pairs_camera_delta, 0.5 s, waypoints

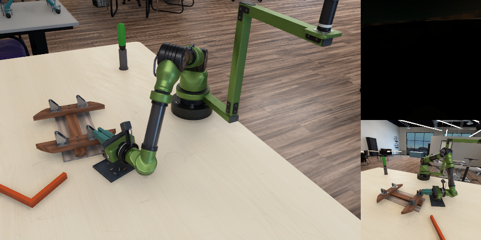R -260 44 1050, -74 -38 55, -67 47 -58, 6. Camera 674, 3 -84 -54

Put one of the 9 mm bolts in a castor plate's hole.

position x=-3 y=+2 z=+0 rotation rx=-0.2 ry=+0.0 rz=-0.4 grip=-6
